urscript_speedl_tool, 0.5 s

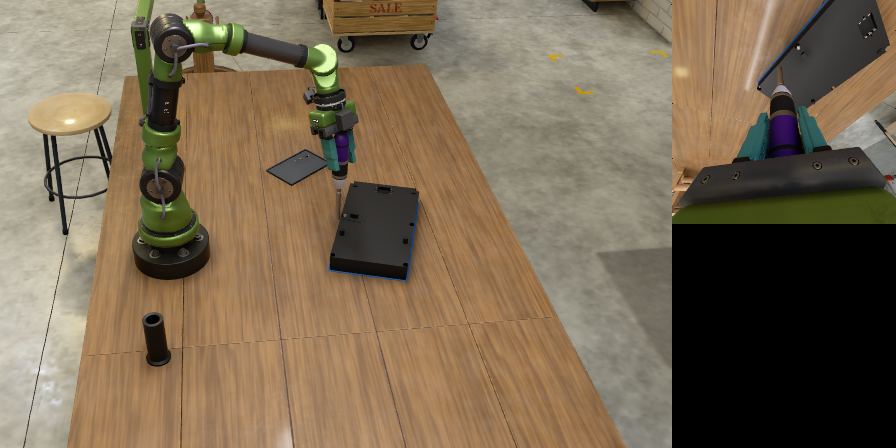R 38 912 1412, 20 95 -22, 72 0 69, 39. Camera 1902, 2 61 79, 100 -3 0

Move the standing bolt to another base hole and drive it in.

speedl(in_tool([0.047, 0.092, 0.020, -0.09, 0.01, -0.28]), a=5)
rq_move(175)
